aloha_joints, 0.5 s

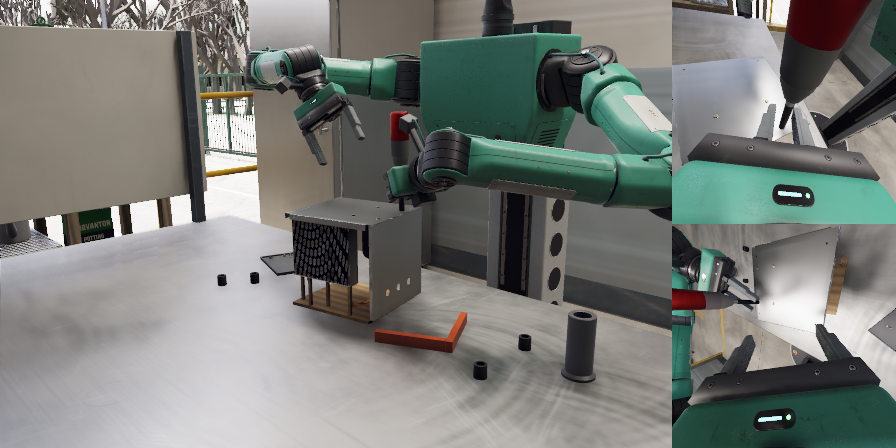R joints 99 46 -93 116 -70 57 45, 509 -64 297, 1 58 -81, 37 -76 -54, 90. L joints 56 46 -59 101 -53 75 112, 508 101 217, -37 -82 -44, -92 39 6, 24. Torso joints 617. Camera 1343 864 438, -64 -73 -24, -75 67 -3
[0.969, 0.798, -1.022, 1.758, -0.922, 1.305, 1.953, 0.22, 1.725, 0.810, -1.617, 2.032, -1.221, 0.997, 0.781, 0.82, 0.617]

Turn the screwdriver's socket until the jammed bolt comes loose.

[1.042, 0.655, -1.063, 1.569, -0.862, 1.630, 1.748, 0.22, 1.725, 0.810, -1.617, 2.033, -1.221, 0.997, 0.781, 0.82, 0.617]
